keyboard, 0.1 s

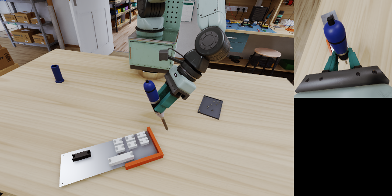R 47 313 375, -56 82 -9, -17 -1 99, 32. Camera 1247, 2 61 79, 100 -3 0

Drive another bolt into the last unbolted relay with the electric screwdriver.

> a15 r2 s9 e1 j3 x32
